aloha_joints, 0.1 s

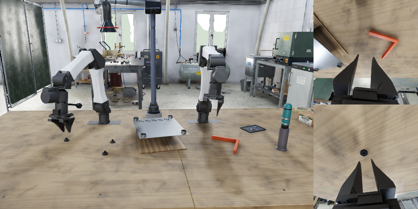R joints -28 6 112 52 88 -14, 315 -440 56, 17 -5 -98, 24 97 -1, 30. L joints 4 -2 102 66 84 -18, 339 278 141, 24 -12 -96, 38 92 -2, 38. Camera 1451 -45 502, -96 4 -27, 4 100 0
[0.063, -0.043, 1.777, 1.159, 1.467, -0.314, 0.50, -0.486, 0.103, 1.960, 0.907, 1.537, -0.239, 0.40]

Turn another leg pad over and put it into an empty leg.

[0.063, -0.043, 1.777, 1.159, 1.467, -0.314, 0.50, -0.494, 0.124, 1.988, 0.862, 1.537, -0.242, 0.40]
